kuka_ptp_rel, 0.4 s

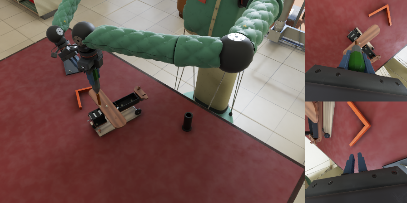R joints 63 73 -80 101 -65 68 -10, 674 -427 109, -11 57 -81, 43 -71 -56, 12. L joints 98 16 -96 87 -83 86 2, 808 -111 317, 0 0 -100, -93 -36 0, 33. Torso joints 709. Camera 1254 583 1057, -51 -44 -74, -65 76 0

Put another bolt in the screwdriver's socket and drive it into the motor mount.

R: PTP_REL {A1 3.00, A2 1.96, A3 -3.39, A4 1.95, A5 -17.57, A6 2.21, A7 35.69}
L: PTP_REL {A1 -1.60, A2 1.09, A3 -0.52, A4 -2.00, A5 -1.67, A6 -0.89, A7 -11.07}
L: GRIP(20.1)
